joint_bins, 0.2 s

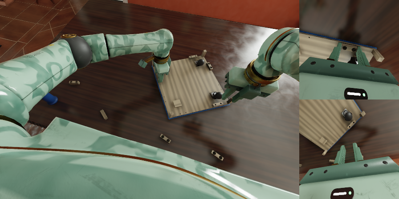R joints 70 46 -67 122 119 -127 -65, 410 -189 924, 1 0 -100, 0 -100 0, 24. L joints 71 17 -82 72 95 -98 26, 528 89 783, -1 0 -100, 86 51 0, 46. Torso joints 307. Base. Camera 137 18 1321, 42 13 -90, 29 -96 0

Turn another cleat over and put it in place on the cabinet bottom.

128 128 128 128 128 128 128 56 128 129 128 128 128 128 128 83 128 128 128 128
